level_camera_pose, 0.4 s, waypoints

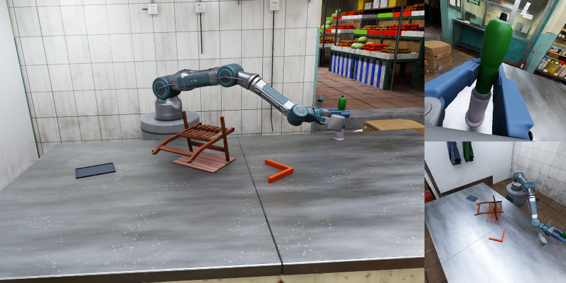R 612 408 1548, 97 6 22, 22 0 -97, 25. Base. Camera 534, -1 32 95, 100 3 0
R653602637597506522522500403025 B500500500

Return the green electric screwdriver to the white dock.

R653602637598506521521500402048
